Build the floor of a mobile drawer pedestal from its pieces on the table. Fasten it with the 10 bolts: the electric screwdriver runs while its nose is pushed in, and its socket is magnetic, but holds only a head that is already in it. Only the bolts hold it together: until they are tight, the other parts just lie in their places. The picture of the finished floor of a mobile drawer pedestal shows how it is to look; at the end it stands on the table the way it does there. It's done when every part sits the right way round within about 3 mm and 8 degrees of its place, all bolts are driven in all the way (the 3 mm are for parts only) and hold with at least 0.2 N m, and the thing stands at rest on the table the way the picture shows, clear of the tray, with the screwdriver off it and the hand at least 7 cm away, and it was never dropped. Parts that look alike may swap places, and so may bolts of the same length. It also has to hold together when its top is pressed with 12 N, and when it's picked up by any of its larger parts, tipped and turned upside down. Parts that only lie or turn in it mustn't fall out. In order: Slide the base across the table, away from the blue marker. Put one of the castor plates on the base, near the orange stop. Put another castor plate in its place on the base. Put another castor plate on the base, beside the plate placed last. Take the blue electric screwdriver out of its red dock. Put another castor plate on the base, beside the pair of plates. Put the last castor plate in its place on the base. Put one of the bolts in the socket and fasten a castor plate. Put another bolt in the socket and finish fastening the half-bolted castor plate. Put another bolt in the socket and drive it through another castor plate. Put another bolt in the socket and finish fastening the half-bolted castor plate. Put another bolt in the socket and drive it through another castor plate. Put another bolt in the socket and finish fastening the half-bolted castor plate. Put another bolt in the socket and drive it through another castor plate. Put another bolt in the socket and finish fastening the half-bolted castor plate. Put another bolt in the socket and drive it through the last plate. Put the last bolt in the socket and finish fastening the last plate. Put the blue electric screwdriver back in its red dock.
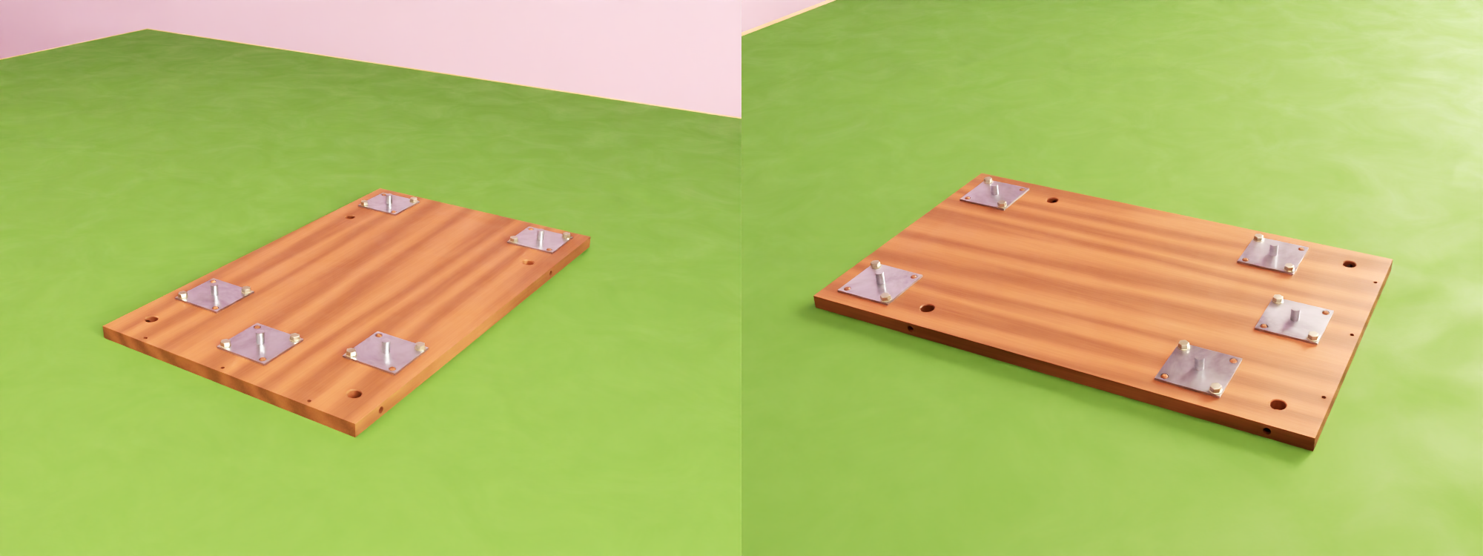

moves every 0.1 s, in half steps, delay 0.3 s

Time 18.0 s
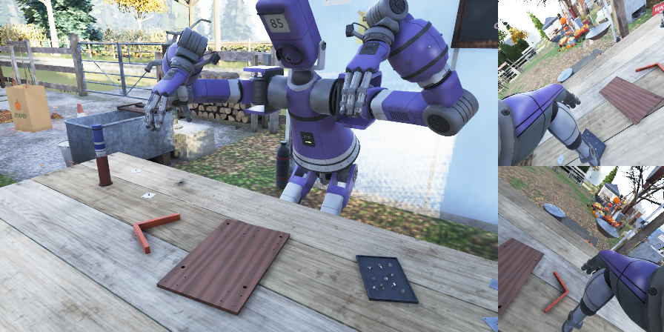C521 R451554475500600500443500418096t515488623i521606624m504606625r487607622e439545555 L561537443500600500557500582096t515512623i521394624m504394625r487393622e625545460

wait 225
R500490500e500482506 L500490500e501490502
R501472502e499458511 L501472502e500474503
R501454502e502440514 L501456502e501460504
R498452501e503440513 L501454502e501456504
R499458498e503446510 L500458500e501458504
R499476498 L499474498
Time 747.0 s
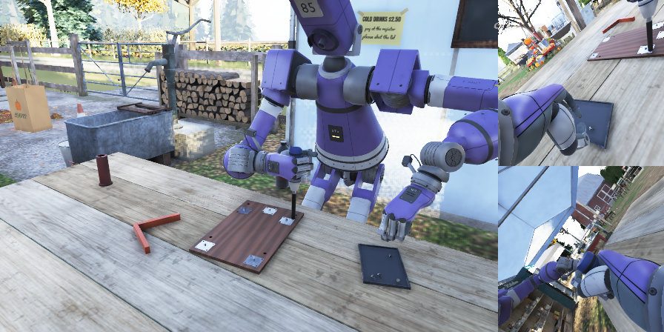C521 R548580472597496522522498403000t535564603i521538568m506537567r491534562e498606555 L587614426500600500585500552004t518467606i518439608m507457574r490460566e673539462

hold
R499512499
R497510497
hold
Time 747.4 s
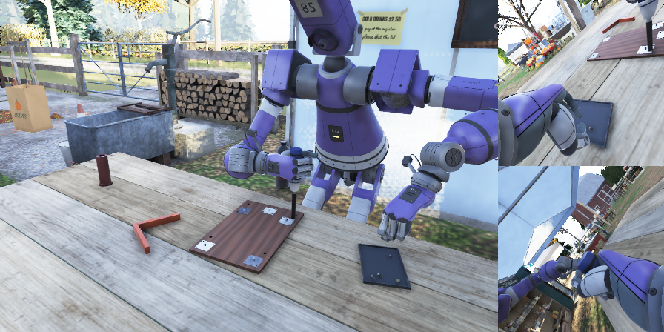C521 R548580472597497522522498403000t535564603i520538568m506537567r491534562e498606556 L587614426500600500585500552004t518467606i518439608m507457574r490460566e673539462

hold
R499510499
hold
hold
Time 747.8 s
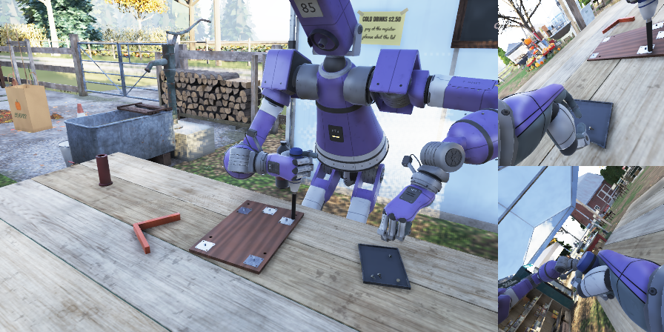C521 R548580472597497522522498403000t535564603i520538568m505537568r491534562e498606555 L587614426500600501585500552004t518467606i518439608m507457574r490460566e673539462

R499510499
hold
R499512499r499510491
hold
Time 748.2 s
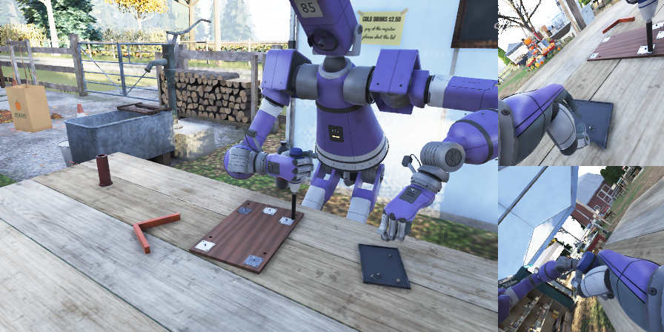C521 R548580472597497522522498403000t535564603i520538568m505537567r491534562e498606556 L587614426500600501585500552004t518467606i518439608m507457574r490460566e673539462

R499510499
Rm500507491
hold
R497510500
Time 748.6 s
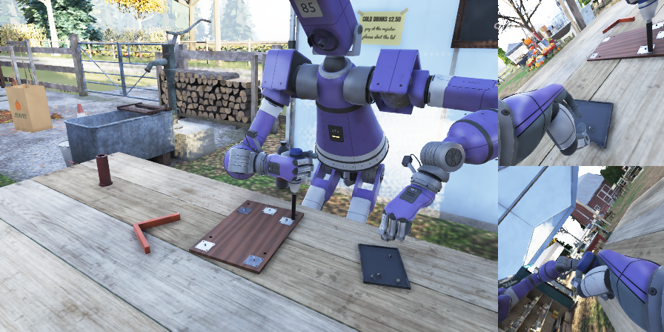C521 R548580472597497522522498403000t535564603i520538568m505537567r491534562e498606556 L587614426500600500585500552004t518467606i518439608m507457574r490460566e673539462

hold
R499512499
hold
R499510499
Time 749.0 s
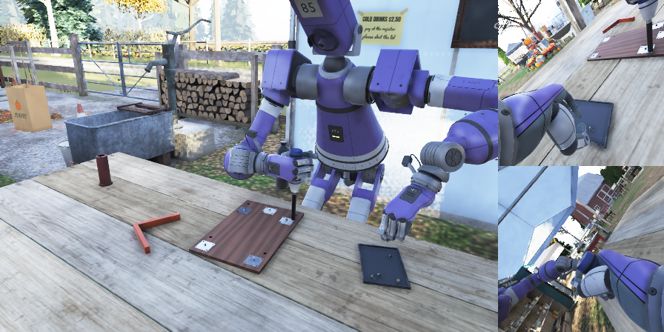C521 R548581472597497522522498403000t535564603i520538568m505537567r491534562e498606556 L587614426500600501585500552004t518467606i518439608m507457574r490460566e673539462

hold
hold
R497510497i501507490
hold
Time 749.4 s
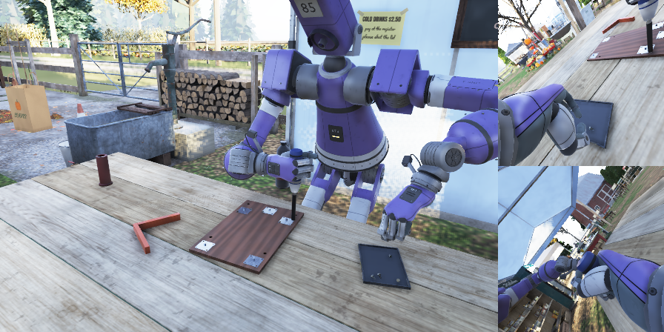C521 R548581472597497522522498403000t535564603i520538568m505537567r491534562e499606556 L587614426500600500585500552004t518467606i518439608m507457574r490460566e673539462

hold
Rr499510492
Re524512499
hold
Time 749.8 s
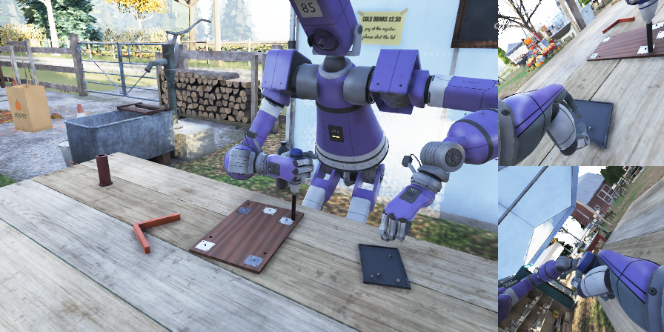C521 R548581472597497523523498403000t535564603i520538568m505537567r491533562e499606556 L587614426500600500585500552004t518467606i518439608m507457574r490460566e673539462

hold
hold
hold
hold
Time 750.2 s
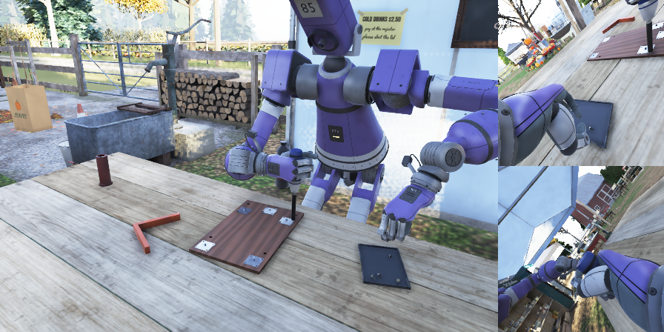C521 R548581472597497522522498403000t535564603i520538568m505537567r491533562e501608555 L587614426500600501585500552004t518467606i518439608m507457574r490460566e673539462

hold
hold
hold
Rr499511493
